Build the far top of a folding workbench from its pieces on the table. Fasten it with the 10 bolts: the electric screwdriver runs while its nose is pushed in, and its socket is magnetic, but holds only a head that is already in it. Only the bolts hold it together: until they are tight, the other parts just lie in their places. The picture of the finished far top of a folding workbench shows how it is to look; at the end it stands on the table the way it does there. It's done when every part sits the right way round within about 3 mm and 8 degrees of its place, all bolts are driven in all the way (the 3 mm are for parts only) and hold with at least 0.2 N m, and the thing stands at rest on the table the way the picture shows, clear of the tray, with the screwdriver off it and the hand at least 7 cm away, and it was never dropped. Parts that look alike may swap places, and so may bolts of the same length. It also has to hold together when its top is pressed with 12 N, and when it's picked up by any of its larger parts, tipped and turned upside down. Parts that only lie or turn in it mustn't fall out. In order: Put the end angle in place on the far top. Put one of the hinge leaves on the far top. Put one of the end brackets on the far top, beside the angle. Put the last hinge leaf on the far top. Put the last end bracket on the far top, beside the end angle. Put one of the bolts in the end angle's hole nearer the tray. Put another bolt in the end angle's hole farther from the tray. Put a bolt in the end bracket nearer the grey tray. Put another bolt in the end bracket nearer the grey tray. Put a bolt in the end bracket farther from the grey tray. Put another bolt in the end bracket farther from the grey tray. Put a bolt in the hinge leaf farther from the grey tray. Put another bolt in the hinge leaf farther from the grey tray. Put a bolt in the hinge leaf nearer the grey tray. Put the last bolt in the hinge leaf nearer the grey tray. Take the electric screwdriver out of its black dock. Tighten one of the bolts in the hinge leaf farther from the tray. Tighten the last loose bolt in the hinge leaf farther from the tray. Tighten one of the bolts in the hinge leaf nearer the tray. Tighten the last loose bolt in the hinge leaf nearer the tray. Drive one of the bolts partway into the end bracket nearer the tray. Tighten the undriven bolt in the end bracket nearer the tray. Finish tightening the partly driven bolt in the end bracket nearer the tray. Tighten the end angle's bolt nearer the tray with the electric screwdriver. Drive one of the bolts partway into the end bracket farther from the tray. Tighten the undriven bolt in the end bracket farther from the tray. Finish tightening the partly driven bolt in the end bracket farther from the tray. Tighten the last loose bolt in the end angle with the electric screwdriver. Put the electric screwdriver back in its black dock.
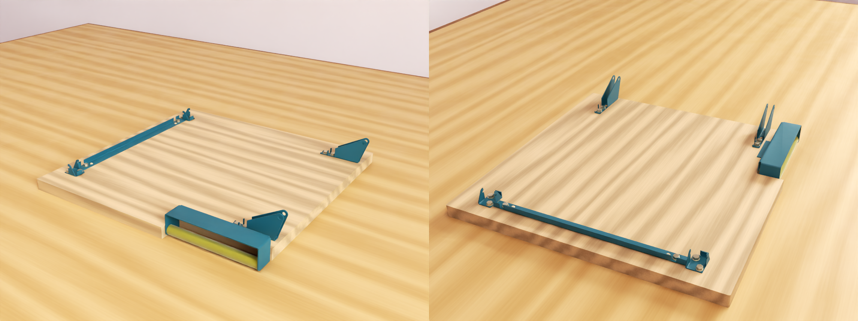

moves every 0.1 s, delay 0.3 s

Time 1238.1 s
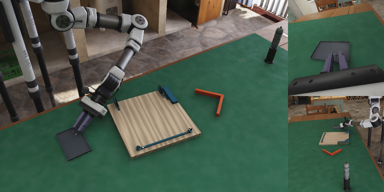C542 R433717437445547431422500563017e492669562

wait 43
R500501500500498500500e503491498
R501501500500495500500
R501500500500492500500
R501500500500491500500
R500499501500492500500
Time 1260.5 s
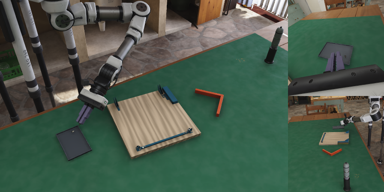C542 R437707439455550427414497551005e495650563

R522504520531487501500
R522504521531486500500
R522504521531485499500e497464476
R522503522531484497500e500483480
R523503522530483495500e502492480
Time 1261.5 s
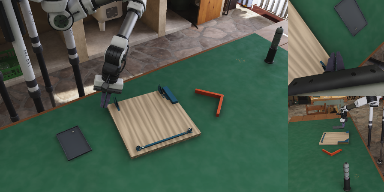C542 R460706460477596487404475488005e495614549

R516514515511493495500
R511513510506496497500
R507511506
R503508503
hold
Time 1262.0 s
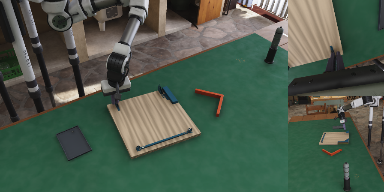C542 R470710469489598516408496461005e496617540

hold
hold
hold
hold
hold
hold
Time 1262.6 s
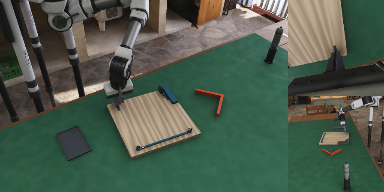C542 R472713471490598518408498460005e497618540

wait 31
R501501499
R502503496
R502506494
R502508495
R501508497
R500507498
R500505499
hold
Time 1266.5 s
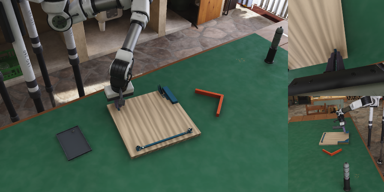C542 R473716469490598518408498460005e497620538

hold
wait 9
R500501500
R500502500
hold
hold
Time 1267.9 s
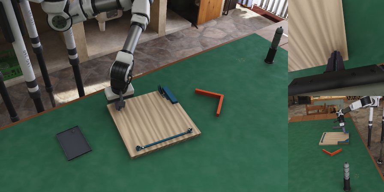C542 R473717469490598518408498460005e498621538

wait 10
R500501500
hold
hold
hold
hold
hold
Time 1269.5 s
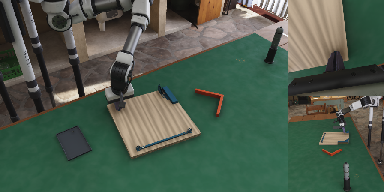C542 R473718469490598518408498460005e498621537

hold
hold
hold
hold
hold
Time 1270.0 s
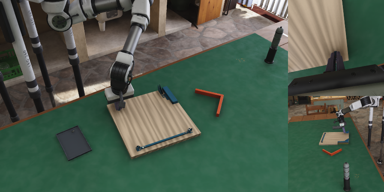C542 R473718469490598518408498460005e498621537

hold
R500500500500500500515
R500500500500500500505
hold
hold
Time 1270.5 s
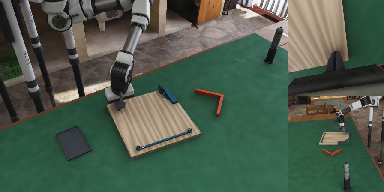C542 R473718469490598518408498460005e498621537

hold
hold
hold
hold
hold
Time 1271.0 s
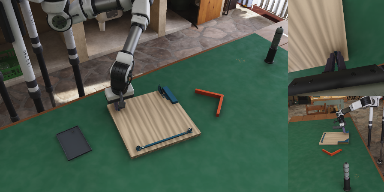C542 R473718469490598518408498460010e498621537

hold
hold
hold
R500495500
R499489501
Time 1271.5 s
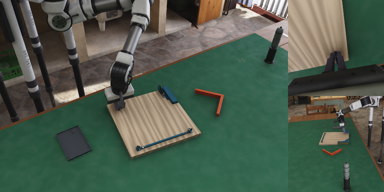C542 R473718469490598518408498460010e498621537

R498485503
R498484505
R499489504
R500495502
hold
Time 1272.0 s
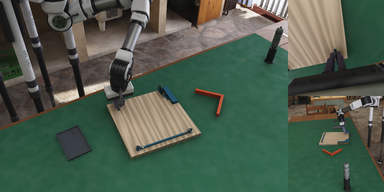C542 R472714469490598518408498460010e497619539

hold
hold
hold
hold
hold
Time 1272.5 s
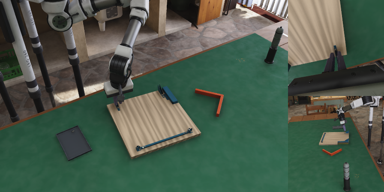C542 R472711470490598518408498460010e496617540

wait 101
R499500500500500500507
R498497499
R496493497500502500500
R494490494500506500500
R492489493500510500500
R491491492499516500500
R491493492499521500500
R491496491499525500500
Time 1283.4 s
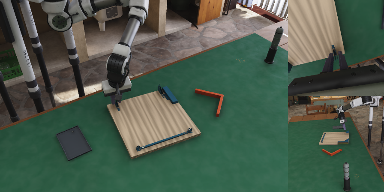C542 R470708469491598519406498465017e496616539

R491499492498527501500
R490500492498528502500
R491500492498528502500
R491500492498528502500
R491501492497528503500
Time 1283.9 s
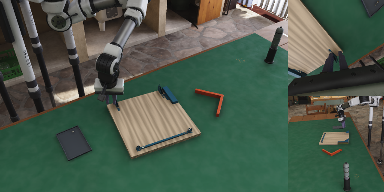C542 R466706465498598519400497505017e496615533

R490500492497527503500
R491500492497527503500
R491500492498528503500
R490500492497528503500
R490500492497528503500
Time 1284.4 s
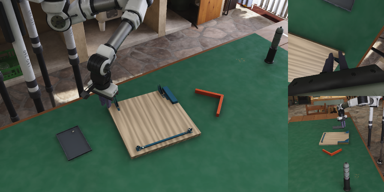C542 R461706461502599514415494552017e497618530

R490500492497528503500
R490500492498528503500
R490500492498528502500
R490500492499528502500
R490500492499528502500
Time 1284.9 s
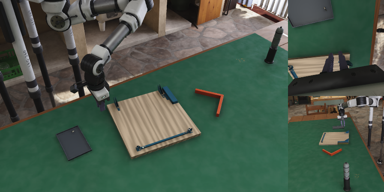C542 R456706457502600509450493587017e497621527

R490500492500527502500
R490500492500528502500
R490500492501528501500
R491500493502528501500
R491500493504528501500
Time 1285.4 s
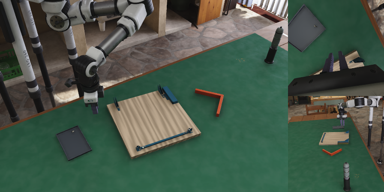C542 R451706453502600507497493600017e497623522

R491500494505528501500
R491500494506528501500
R490500494508527501500
R491500494509527500500
R491499495511528501500
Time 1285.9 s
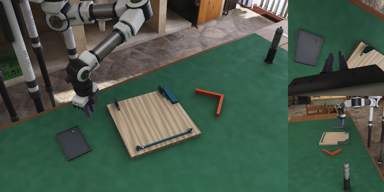C542 R446706449504599511546488588017e496624514

R491499495513528501500
R491499495515527501500
R492499496516526502500
R492499496518526503500
R492498496521526503500e478503462
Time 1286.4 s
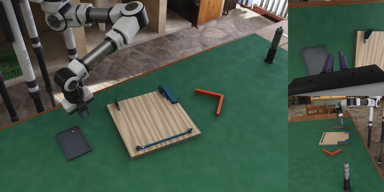C542 R442706446512596526582476553017e492625500

R492498497523525503500e470489458
R492497497525524504500e464484458
R493496496526523505500e461487458
R492497496528521506500e462502461
R492496496529519507500e461506463
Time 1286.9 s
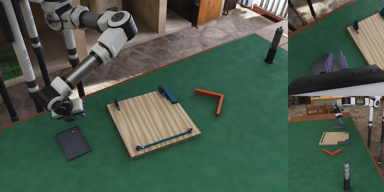C542 R438705444524583551596471502017e481626481

R491502495527515507500e464515467
R490505493523512505500e466517472
R488515492516508503500e469520476
R487522491509505502500e472520481
R488524491504502501500
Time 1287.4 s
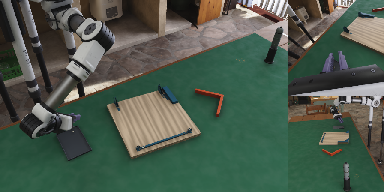C542 R433704442537555575592492461017e462626461

R488525492
R491518493
R493513496
R497507498
R499503499
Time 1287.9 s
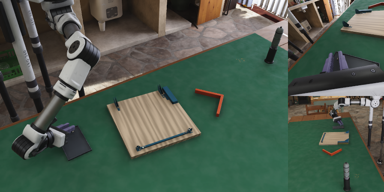C542 R427715438540546579589500455017e449637452

hold
hold
hold
hold
hold
hold
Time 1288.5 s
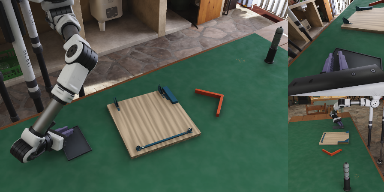C542 R426717437540547579589499455017e447640451

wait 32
R500500500500500500496
R501501501500504500500
R503502503500508500500
R504503504500512500500e496493498
R505504504500514500500
R504505503500511500500
R502507502500507500500
R501504500
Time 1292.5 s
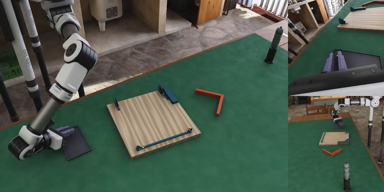C542 R427718438550547573583499444013e446639451

R500503500
hold
hold
hold
hold
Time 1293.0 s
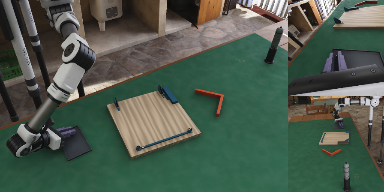C542 R428720439556547569578499437013e445638450

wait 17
R500500501
hold
hold
hold
hold
hold
hold
hold
hold
hold
hold
hold
R500500500500500500497
hold
hold
hold
R500500500500500500497
hold
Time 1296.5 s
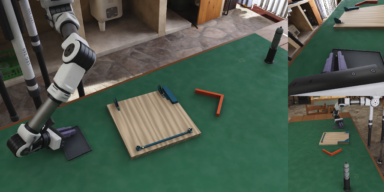C542 R428720439556547569578499437013e445638451

R500500500500500500497
hold
hold
hold
hold
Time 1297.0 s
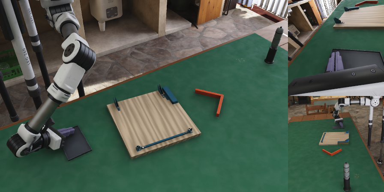C542 R428720439556547569578499437000e445638451

hold
hold
hold
hold
R500500500500500500514
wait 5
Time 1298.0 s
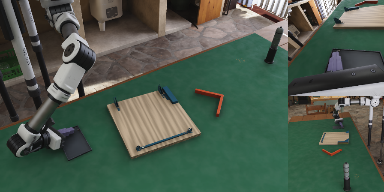C542 R428720439556547569578499437005e445638451

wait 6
R500499500
R499497499500500500503
R498494496
R496493494
R495494494500501500500
R495496495
R497498496
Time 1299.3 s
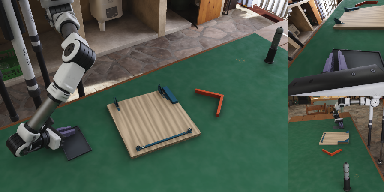C542 R428719438556547569578499437014e445638450

hold
hold
hold
hold
hold
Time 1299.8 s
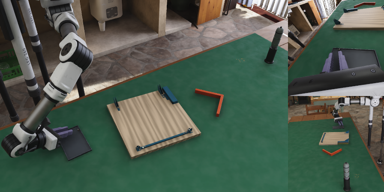C542 R426717436556547568577499437017e443637450

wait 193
R500498500500500500483
R501493501
R503485502
R506477503499499501500
R507473504495499502500
R507474504490497503500
R506481503484495504500
R505490501478493507500e529466524
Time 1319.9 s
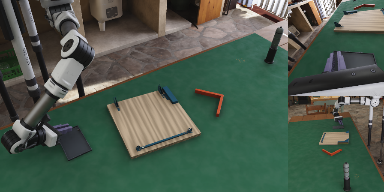C542 R427712437556547568577499437003e446633451

R503498500474491509500
R503503500472489511500e540478536
R502505499471488513500e548493543
R502504498471487514500
R502503497472487514500
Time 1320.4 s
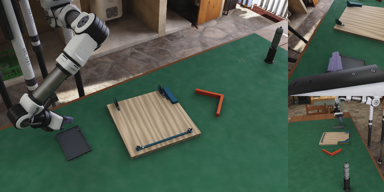C542 R430704438545571554583489446000e459617461

R502504498475487514500
R502507499478488514500
R504512500483490513500
R505517501488493510500
R506521503493496505500
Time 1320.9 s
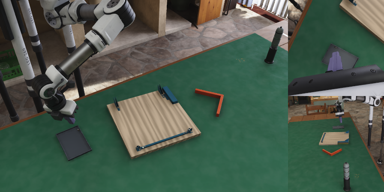C542 R431706437516597518595489472000e481613484

R505520504497498502500
R505516503
R504510501
R502505500
hold
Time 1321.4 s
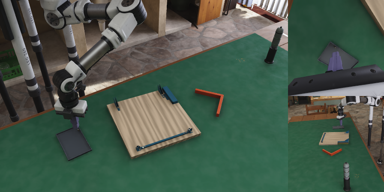C542 R433715438501600500599499484000e490619497

hold
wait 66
R500500501
R500502503
R501504505
R501507506
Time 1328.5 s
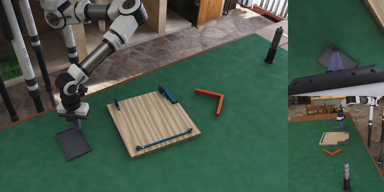C542 R434717438501600500599499484000e490621497

R501507505
R500505503
R500503501
R500502500
hold
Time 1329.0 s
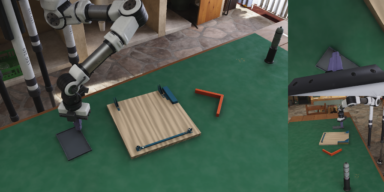C542 R434720440501600500599499484000e491622498

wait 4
R500501500
hold
R500502500
R500502500
R500502500
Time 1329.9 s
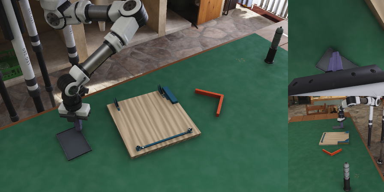C542 R434720440501600500599499484000e491622498

R500501500
R500500500
hold
hold
hold
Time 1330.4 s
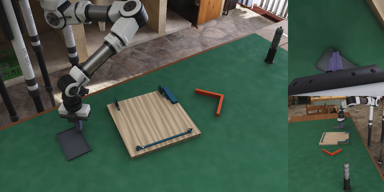C542 R434721440501600500599499484000e491623498

hold
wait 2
R499500499
R497501499
R495501498
R495501498
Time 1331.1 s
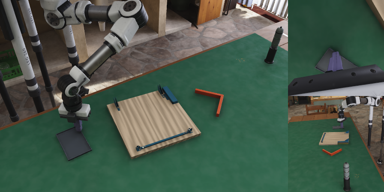C542 R434721440501600500599499484000e491623498

R495501497
R495501498
R495501498
R495501498
R495501497
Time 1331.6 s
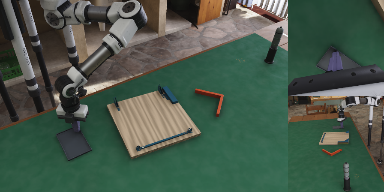C542 R432721439501600500599499484000e490623496

R495501497
R496501498
hold
hold
hold
